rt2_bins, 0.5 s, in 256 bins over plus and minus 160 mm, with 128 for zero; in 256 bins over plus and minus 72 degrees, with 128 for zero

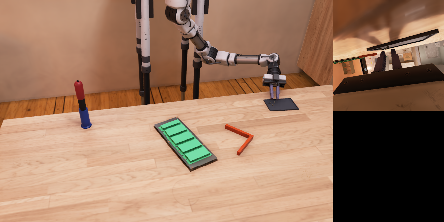R 583 430 29, 83 -29 -48, 33 94 0, 17. Base. Camera 1745 -377 894, -79 17 -59, 20 98 0

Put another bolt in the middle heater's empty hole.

0 130 128 123 128 127 132 229 128 128 128
